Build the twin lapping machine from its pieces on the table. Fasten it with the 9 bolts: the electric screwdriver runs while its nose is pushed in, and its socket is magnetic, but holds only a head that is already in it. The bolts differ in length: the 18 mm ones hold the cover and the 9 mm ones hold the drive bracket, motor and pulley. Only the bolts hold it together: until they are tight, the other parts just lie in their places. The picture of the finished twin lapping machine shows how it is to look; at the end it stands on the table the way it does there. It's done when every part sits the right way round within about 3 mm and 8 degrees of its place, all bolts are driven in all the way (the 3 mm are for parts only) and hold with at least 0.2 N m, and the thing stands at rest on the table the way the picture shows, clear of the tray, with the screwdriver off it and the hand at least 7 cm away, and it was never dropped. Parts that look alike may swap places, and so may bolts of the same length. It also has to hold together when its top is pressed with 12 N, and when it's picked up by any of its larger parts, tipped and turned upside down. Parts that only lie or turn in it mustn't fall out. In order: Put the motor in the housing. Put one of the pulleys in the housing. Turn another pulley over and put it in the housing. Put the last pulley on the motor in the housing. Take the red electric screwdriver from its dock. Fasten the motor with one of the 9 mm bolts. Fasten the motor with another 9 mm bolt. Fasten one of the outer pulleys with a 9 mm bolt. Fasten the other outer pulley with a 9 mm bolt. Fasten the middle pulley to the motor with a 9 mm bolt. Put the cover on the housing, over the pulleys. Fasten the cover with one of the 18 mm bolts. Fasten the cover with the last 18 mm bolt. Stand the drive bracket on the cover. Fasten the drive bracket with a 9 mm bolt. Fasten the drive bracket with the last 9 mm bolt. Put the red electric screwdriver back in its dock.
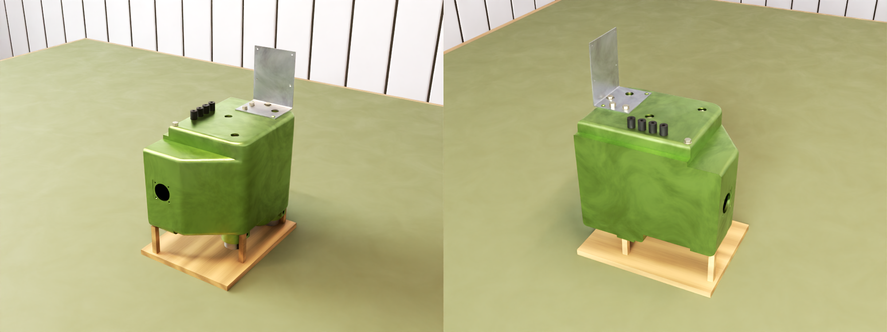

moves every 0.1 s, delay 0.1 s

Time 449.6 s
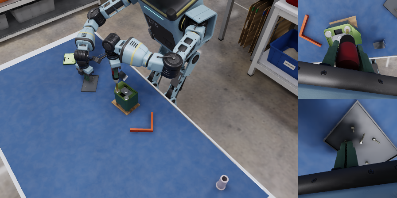C551 R400831556500600500582500443001e417760630 L457765506500600499467501595037e528723480

hold
L500507500
hold
hold
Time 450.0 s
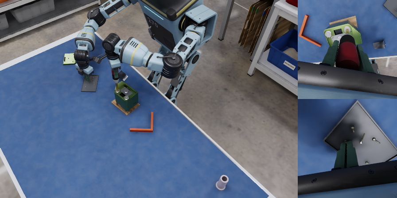C551 R400831556500600500582500443001e417760630 L457765506500600499467501595037e528723480

L500507500
hold
L500507500
hold
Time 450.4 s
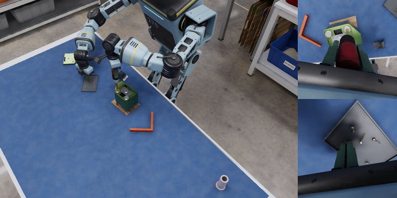C551 R400831556500600500582500443001e417760630 L457766506500600499467501595037e528723480

L500507500
hold
hold
hold
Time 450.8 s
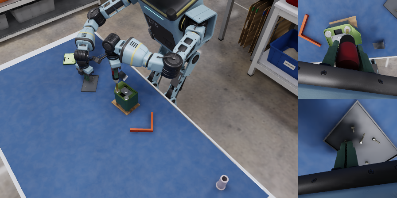C551 R400831556500600500582500443001e417760630 L457766506500600499467501594037e528723480

hold
hold
Le498524502
hold
